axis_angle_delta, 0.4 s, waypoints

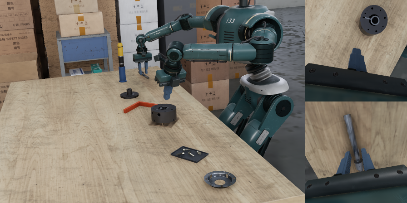R 393 -635 27, 0 0 -100, 99 13 0, 28. L 502 301 169, 9 -37 -92, -97 -23 -1, 0. Base. Camera 894 1738 660, -21 -92 -32, -97 24 -6

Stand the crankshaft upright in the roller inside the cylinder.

right position: 0.0 0.0 -1.1; rotation: -0.41 0.15 -0.90 0.1
left position: 0.0 0.0 0.0
